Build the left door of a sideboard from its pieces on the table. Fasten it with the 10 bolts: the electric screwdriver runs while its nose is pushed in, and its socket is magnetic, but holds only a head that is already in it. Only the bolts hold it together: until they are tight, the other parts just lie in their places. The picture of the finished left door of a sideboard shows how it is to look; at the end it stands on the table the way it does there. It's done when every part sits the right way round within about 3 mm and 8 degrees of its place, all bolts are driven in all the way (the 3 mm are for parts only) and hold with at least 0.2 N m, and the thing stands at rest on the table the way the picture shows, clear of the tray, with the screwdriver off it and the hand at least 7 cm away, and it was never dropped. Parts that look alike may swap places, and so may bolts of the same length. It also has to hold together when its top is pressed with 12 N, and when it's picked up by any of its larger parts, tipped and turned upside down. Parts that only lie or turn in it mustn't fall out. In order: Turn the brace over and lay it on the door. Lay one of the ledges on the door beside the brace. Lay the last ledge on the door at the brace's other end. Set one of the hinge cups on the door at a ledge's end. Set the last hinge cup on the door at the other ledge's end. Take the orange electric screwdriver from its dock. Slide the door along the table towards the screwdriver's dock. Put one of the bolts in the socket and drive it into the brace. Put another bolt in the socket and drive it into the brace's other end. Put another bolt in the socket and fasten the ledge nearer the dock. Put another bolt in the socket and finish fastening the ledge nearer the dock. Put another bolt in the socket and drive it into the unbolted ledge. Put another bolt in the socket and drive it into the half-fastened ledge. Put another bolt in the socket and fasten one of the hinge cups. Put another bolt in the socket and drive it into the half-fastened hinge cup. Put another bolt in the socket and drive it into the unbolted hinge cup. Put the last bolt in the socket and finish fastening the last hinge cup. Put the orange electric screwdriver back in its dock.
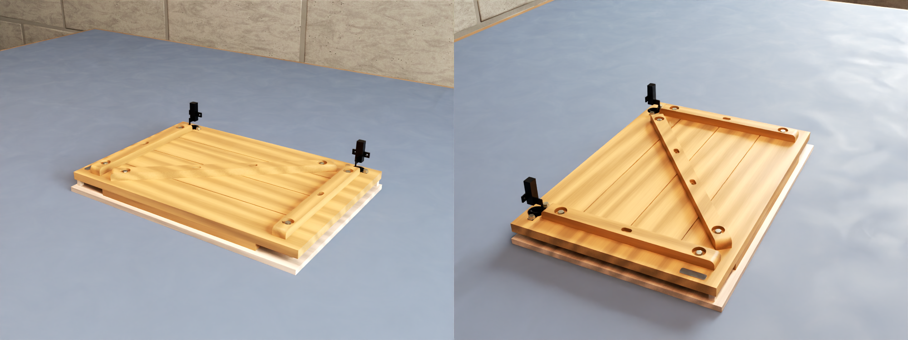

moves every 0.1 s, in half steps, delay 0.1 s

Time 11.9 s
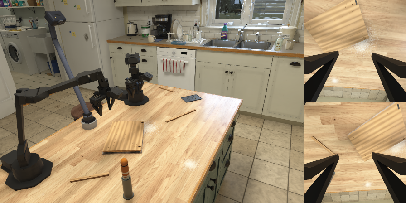C526 R432635499499600499552501585066 L468636551500600502553499585066

R500486500501500496500 L500484502496500499500
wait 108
L502484502494500499466
L511488508494492501500
L525496517494480501500
L549506528492470500500
L570516537490462500500
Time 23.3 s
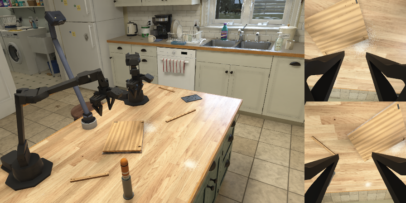C526 R432635499499600499552501585066 L471639553499600503546498589034

L587528542492458498500
L597540546492454498500
L603548547492452498500
L603552545492452498500
L603554547492450498500
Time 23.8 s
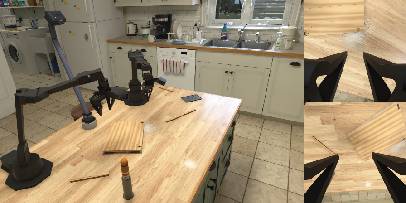C526 R432635499499600499552501585066 L490652561499600502516498599032

L599554547492450498500
L597562546494450499500
L599572545498450500500
L597582546498450500500
L594592548500450500500
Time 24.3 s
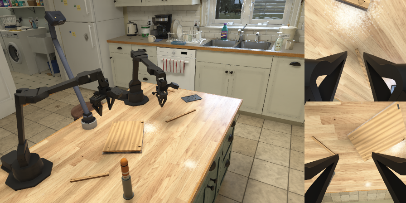C526 R432635499499600499552501585066 L510668571498600501480499598032

L585588546500454500500
L573580541498458498500
L555568532498464498500
L536558522498472498500
L518542510498480500500
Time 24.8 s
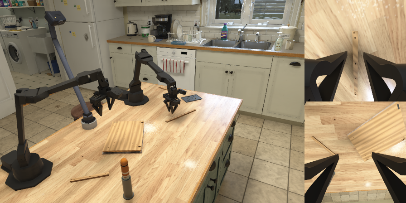C526 R432635499499600499552501585066 L524685579498600501452498588032

L509528504498488500500
hold
L502504498
hold
hold
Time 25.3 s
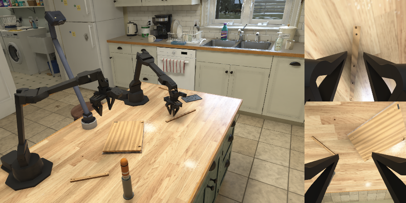C526 R432635499499600499552501585066 L524689580498600501448498586032

hold
L502496498
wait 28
L503492496498498498500
L501484494497500495500
L500478492495502493500
L496490491
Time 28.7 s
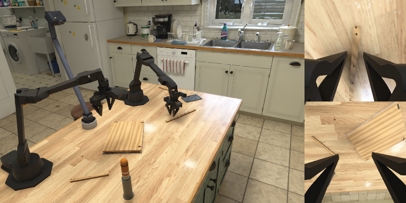C526 R432635499499600499552501585066 L524689580498600501448498585032

L491504492499502496500
L493512493498502498500
L495516495
L497522495
L499522496
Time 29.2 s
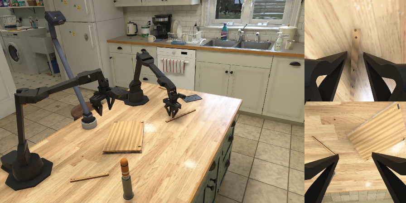C526 R432635499499600499552501585066 L523692579499600501449499586032

L499518496
L499514496
L499510496
L497508495
hold
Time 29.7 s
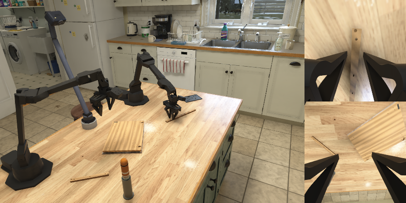C526 R432635499499600499552501585066 L523696579499600501449499586032

L499500496
hold
L501496496498500498468
L501496496
hold
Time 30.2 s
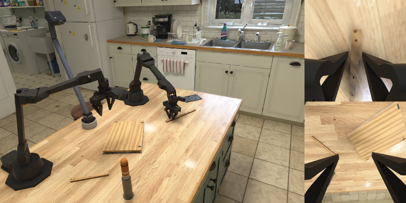C526 R432635499499600499552501585066 L523697579500600501449499586019

hold
hold
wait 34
R498484502503498495466 L501478494496500497500
R499480504504494489500 L506448489495500495500
R501478504507490485500 L505414485489498502500
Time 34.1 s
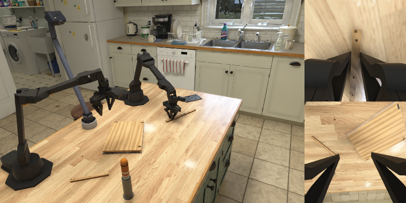C526 R432636499499600499551501586054 L523697579499600502449498586015

R501474506508488483500 L505382476481492514500
R506470509508486479500 L500358471474484529500
R513472515509482475500 L494344468469478543500
R520472520510478473500 L485342464469476553500
R523472525512478472500 L476348456470478559500
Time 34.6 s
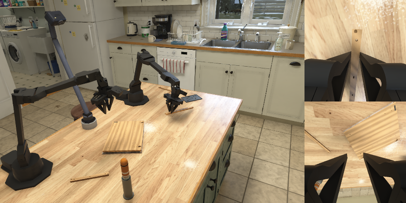C526 R435635501509599504541493591032 L521676575476597489441494580015

R525472528510478469500 L472354449471480563500
R529470530511476466500 L470360447470484567500
R530468531510474463500 L468360447470486569500
R530464533510472461500 L466354448467488571500
R532464533510474461500 L464356448465490570500
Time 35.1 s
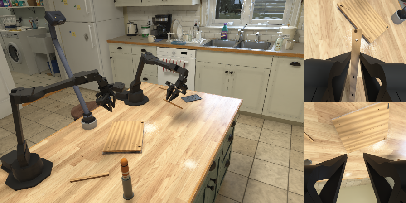C526 R441635506524596512525482595032 L515653566442575469436481574015

R532466533508474461500 L464360444461494570500
R534470535508476461500 L459366439462496568500
R536470536508476459500 L452372435461500570500
R534470533506476460500 L446378432459502569500
R531474529506478462500 L442386425457502569500
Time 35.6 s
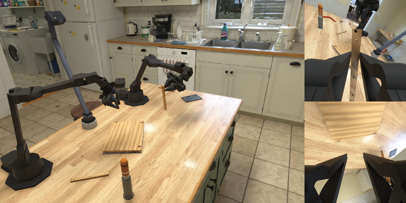C526 R450634514544587522500475597032 L507627553416524452446467578015

R527478526505482464500 L443398417458500567500
R524478523505484466500 L445412409457500569500
R522486521504486470500 L446432405457502569500
R521498519503488476500 L446454405453502568500
R519506516502490482500 L449476412453500562500
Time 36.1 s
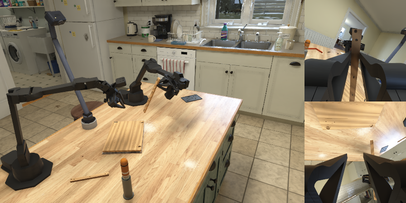C526 R456637518556578529484476596032 L496613535417469454463468587015

R518508514501492484500 L457498422456498556500
R516508513500494488500 L467510442463498550500
R512506511502496490500 L478510469467502540500
R509500508 L487502491472504529500
R507498506501498494500 L495490503478504518500
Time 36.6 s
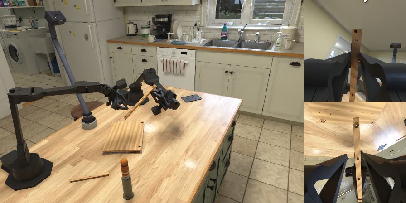C526 R459639520560574531479478595032 L488618523433434465473478594015

R505496505 L501484506483500511500
hold
R502492502501498496500
R502492502
hold
